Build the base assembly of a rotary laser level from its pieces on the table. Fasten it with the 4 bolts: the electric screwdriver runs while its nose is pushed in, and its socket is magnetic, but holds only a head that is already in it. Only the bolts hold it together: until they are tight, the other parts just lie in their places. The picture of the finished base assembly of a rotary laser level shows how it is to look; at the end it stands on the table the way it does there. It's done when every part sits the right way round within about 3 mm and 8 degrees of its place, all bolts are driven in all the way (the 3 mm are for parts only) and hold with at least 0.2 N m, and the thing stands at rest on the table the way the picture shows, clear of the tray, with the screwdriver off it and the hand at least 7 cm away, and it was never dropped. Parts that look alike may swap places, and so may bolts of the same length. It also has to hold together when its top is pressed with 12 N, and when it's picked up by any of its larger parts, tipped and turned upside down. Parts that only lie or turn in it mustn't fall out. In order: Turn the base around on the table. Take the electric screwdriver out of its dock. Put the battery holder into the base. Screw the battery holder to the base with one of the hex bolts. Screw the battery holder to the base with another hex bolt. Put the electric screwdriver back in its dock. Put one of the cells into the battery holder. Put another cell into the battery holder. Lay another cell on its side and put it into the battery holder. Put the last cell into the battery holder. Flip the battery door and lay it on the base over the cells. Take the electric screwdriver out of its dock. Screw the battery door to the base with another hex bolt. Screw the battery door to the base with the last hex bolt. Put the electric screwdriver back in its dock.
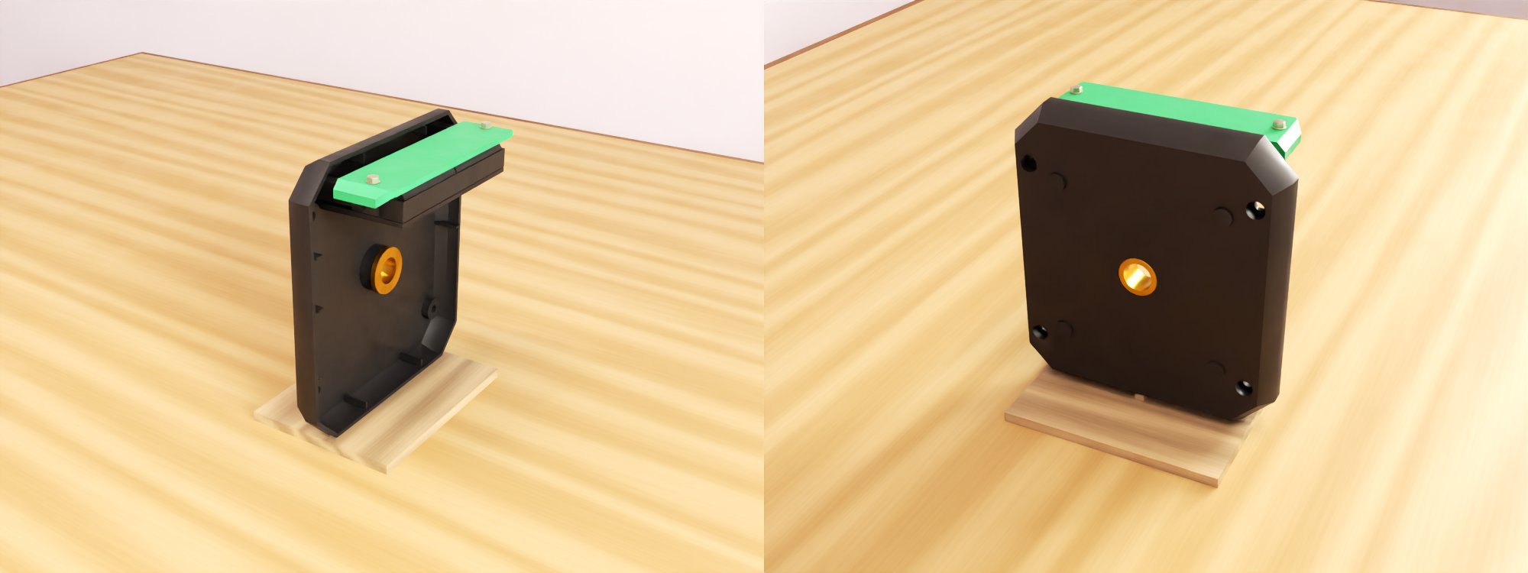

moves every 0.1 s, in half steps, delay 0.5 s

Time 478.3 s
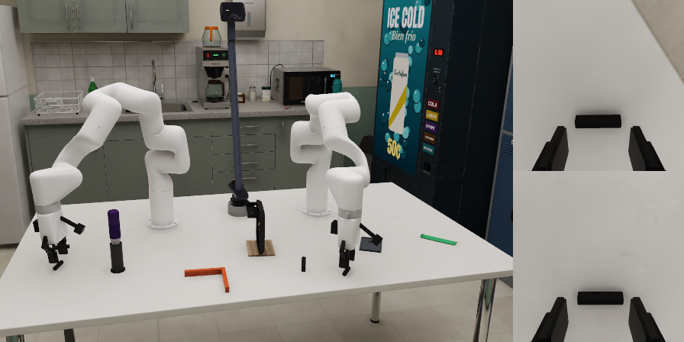C516 R338682630513599499491500400057e392561689 L577681625500600500456500410056e564568717

hold
R500500498
R500500500500500500488
hold
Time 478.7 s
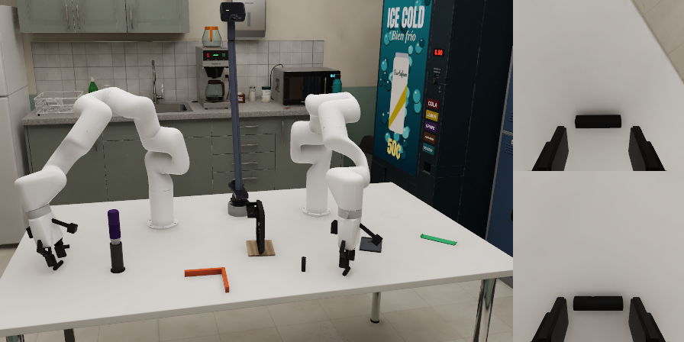C516 R337684630525597498491500400057e388564686 L577681625500600500456500410056e564568717

hold
hold
hold
R500500500500500500494
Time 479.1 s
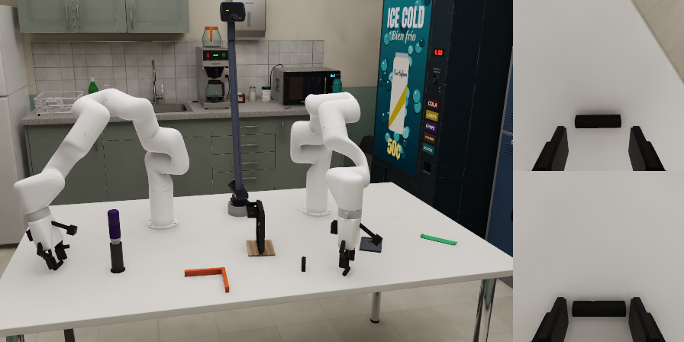C516 R337686630527596498491500400057e387565685 L577681625500600500456500410056e564568717

hold
hold
hold
hold
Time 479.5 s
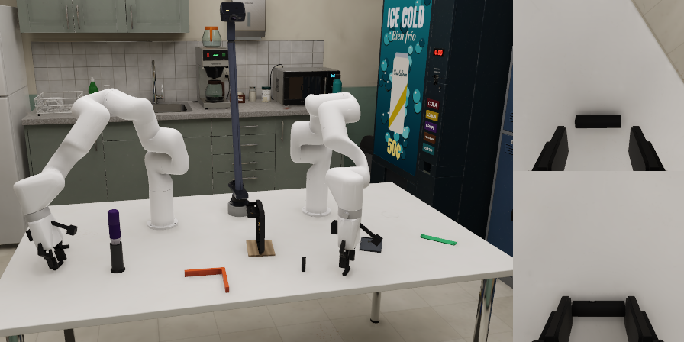C516 R337686630527596498491500400049e387565685 L577681625500600500456500410056e564568717

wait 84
R500494500
R502472500
R508448502
R522432504
R541424508502498500500
R545416507500498502500
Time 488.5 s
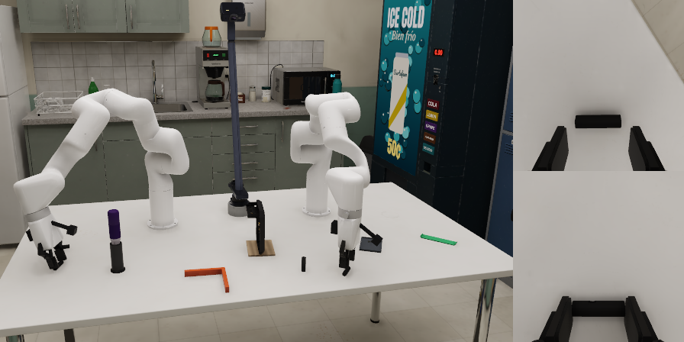C516 R337686630527596498491500400049e387565685 L577681625500600500456500410056e564568717

R551412508500498502500
R555412511502498502500
R561410512502498502500
R559414512502498502500
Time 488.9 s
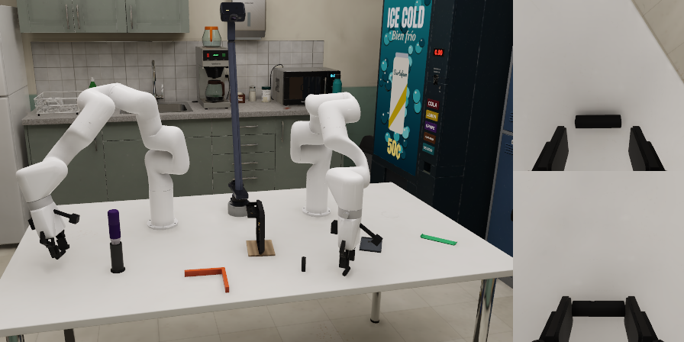C516 R341674631527596497491499400049e390560692 L577681625500600500456500410056e564568717

R563414511
R567414512500498502500
R571422514500496502500
R576438515501496504500
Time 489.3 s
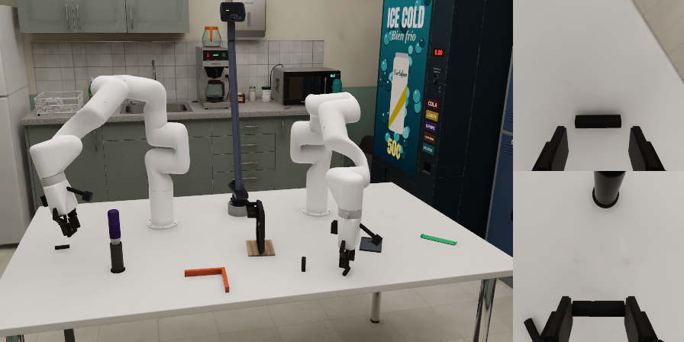C516 R352655633525597497493499400049e397553709 L577681625500600500456500410056e564568717

R590450518501496504500
R596470521501496504500
R595488523499496504500
R604498523499496504500
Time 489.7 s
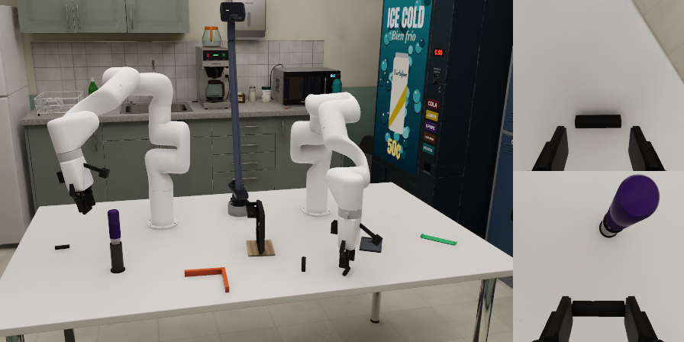C516 R366636635523597496494498400049e401550727 L577681625500600500456500410056e564568717

R604502521499498504500
R606504519499498504500
R602504519499496504500
R602510521499496504500
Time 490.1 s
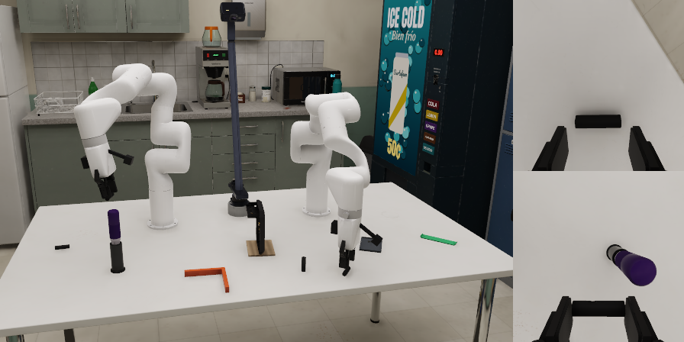C516 R385628640519598497497498400049e404552741 L577681625500600500456500410056e564568717

R605512523499496504500
R605512523499496504500
R605512523499496504500
R602512523499496504500
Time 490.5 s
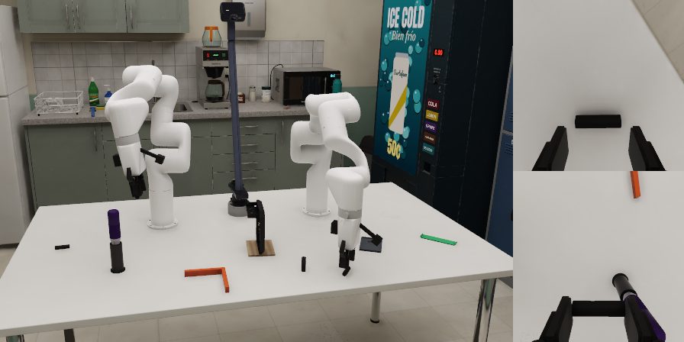C516 R408628644515599496499497400049e405555752 L577681625500600500456500410056e564568717

R602510521499496504500
R598510520499498504500
R600510520499496504500
R602510521499496504500
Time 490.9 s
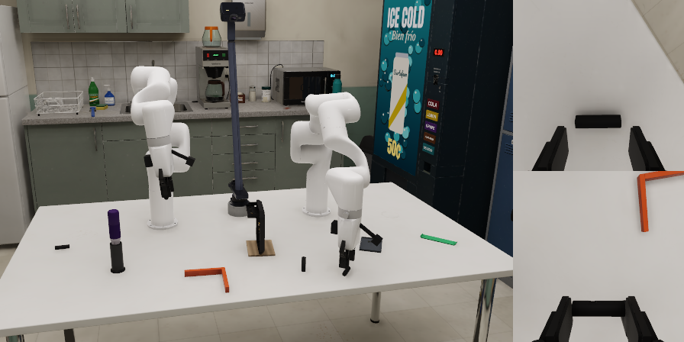C516 R434631650511599497502497400049e404556755 L577681625500600500456500410056e564568717

R602510523499496504500
R600510522
R602512523499496504500
R596510519
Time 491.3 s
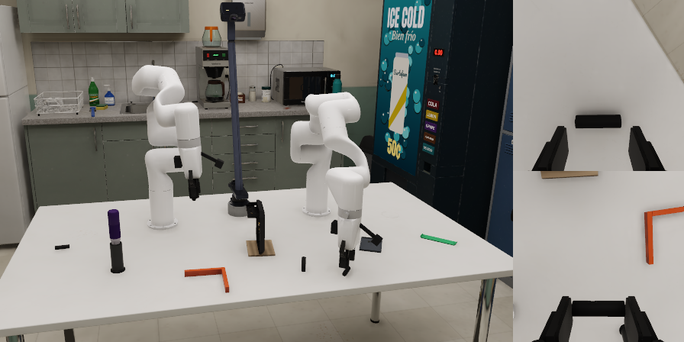C516 R453633654508600497504496400049e404555753 L577681625500600500456500410056e564568717

R592512519499498504500
R579514514499498504500
R561520512500496502500
R533530507
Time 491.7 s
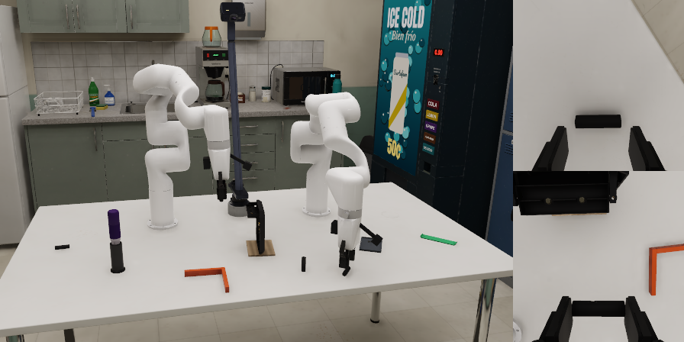C516 R476635659505600497507496400049e407552744 L577681625500600500456500410056e564568717

R509534504
R500522500
hold
hold
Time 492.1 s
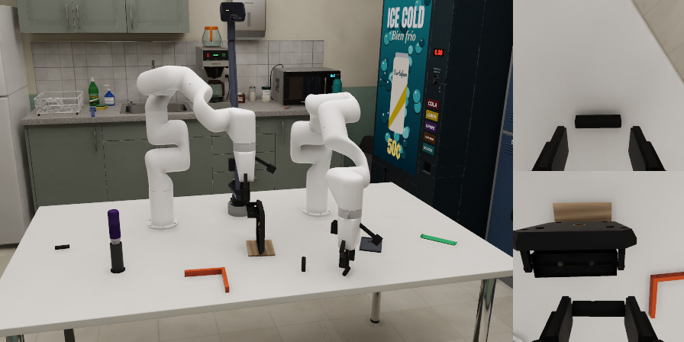C516 R494638662501600496509496400049e412551731 L577681625500600500456500410056e564568717

hold
R498500500
hold
hold
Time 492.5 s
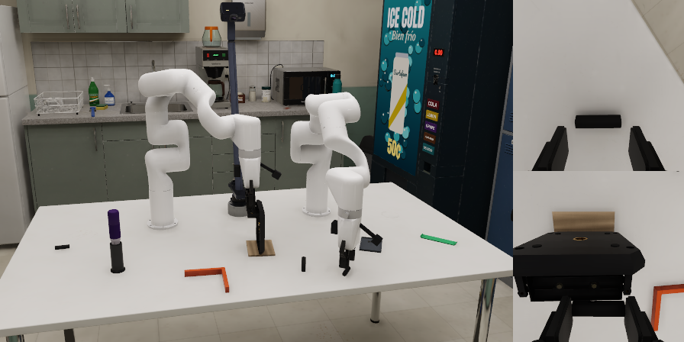C516 R497644663501600496510496401049e414551726 L577681625500600500456500410056e564568717

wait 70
R500502500
R500506500
R500512502500502502500
R500516502
R498516500
R498514500
R500510500
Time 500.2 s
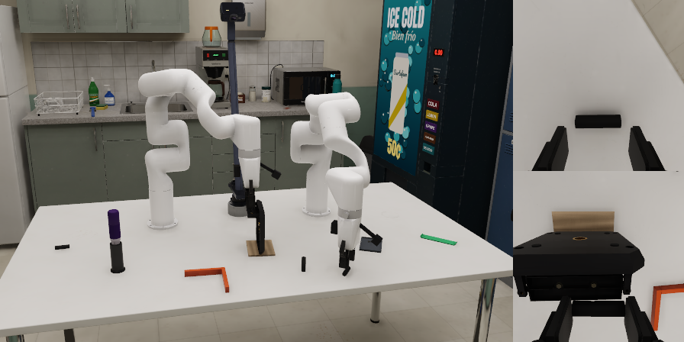C516 R497644663502600496510496401049e414551727 L577681625500600500456500410056e564568717

R502506500
R502504498502500500500
R500504498
R498504498502500500500
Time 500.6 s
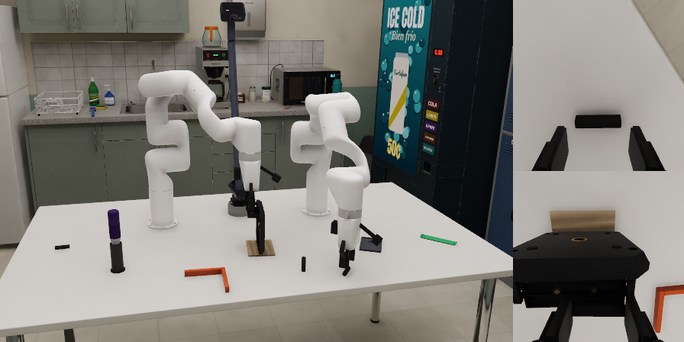C516 R497647663500600496509496400049e415551725 L577681625500600500456500410056e564568717

hold
hold
R500500500
hold
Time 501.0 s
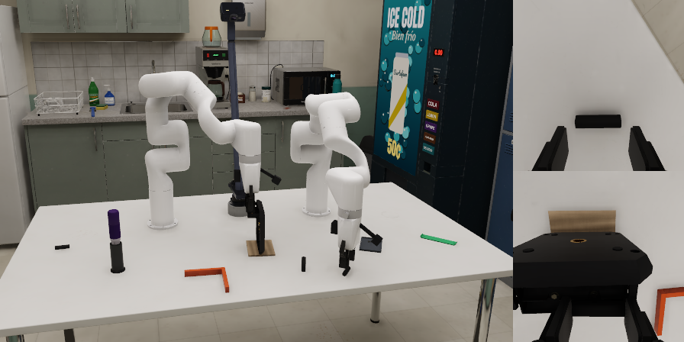C516 R497648663501600496509496400049e415551724 L577681625500600500456500410056e564568717

hold
hold
hold
hold
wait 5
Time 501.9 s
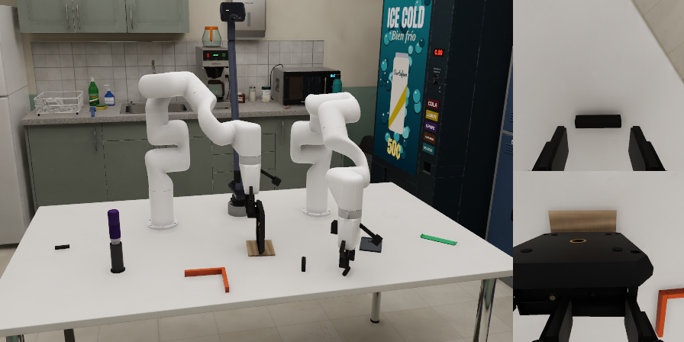C516 R497649663500600497509497400049e415551723 L577681625500600500456500410056e564568717

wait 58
R500500500500500500514
R500500500500500500506
hold
hold
hold
hold
hold
hold
hold
hold
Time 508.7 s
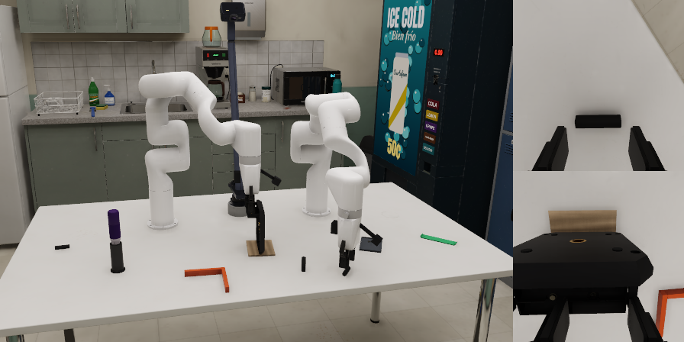C516 R497649663500600497509497400055e415551723 L577681625500600500456500410056e564568717

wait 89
R500494500
R498474500
R489456496500502500505
R461460492500510500500
R431470486502516500500
R414480483502520498500e483504564
R402486480502524500497
R398490477502524500500
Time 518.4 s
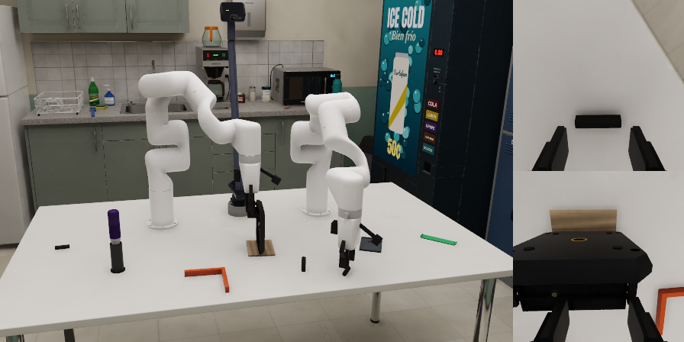C516 R497647663500600497509497400055e415551725 L577681625500600500456500410056e564568717

R397488475500524500500
R401488476500522500500
R402490478502522500500
R400492480502524500500
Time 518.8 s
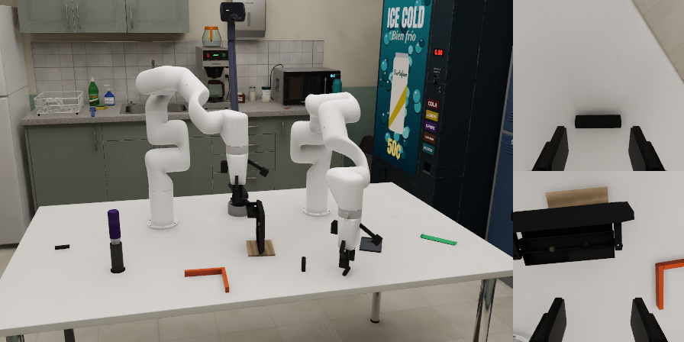C516 R483639660501600498498498400060e411551736 L577681625500600500456500410056e564568717

R400490482500524502500
R400488480500524502500
R404488481502524500500e512506513
R402490480502524500500
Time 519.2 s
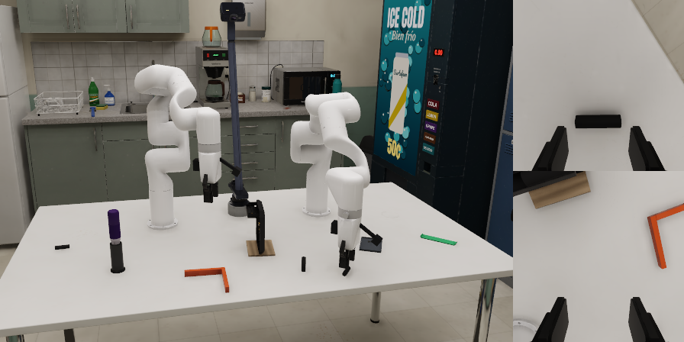C516 R461637655501600498480498402056e408553747 L577681625500600500456500410056e564568717

R400490478500522502500
R396488477500524502500
R398486481502524500500
R394490497502524500500
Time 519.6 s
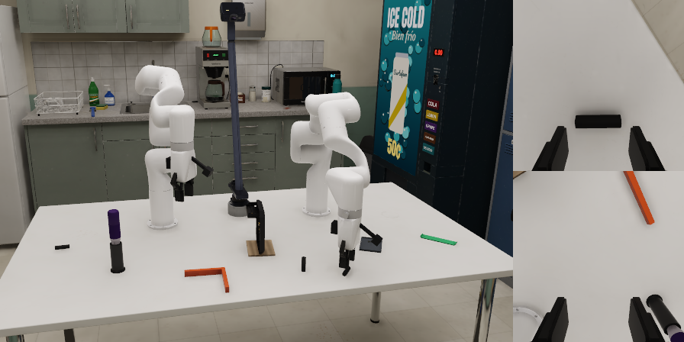C516 R439634651501600498463498407056e407555753 L577681625500600500456500410056e564568717

R398500512500522502500
R402516521500522502500
R405530524500524500500
R409538525500522502500e514498493
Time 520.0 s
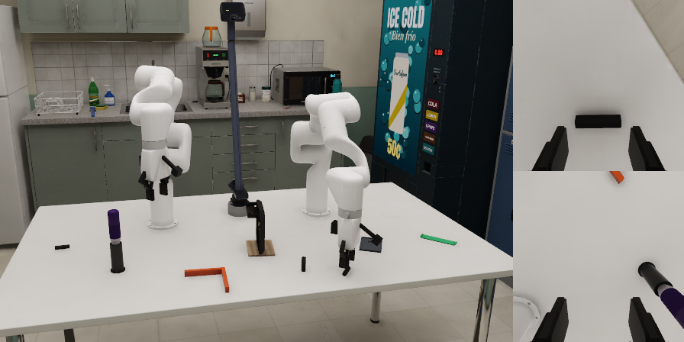C516 R414632646501600499445499417056e410555752 L577681625500600500456500410056e564568717

R407544524500522502500
R409546526500520500500
R409544526500520500500
R409544525502522502500
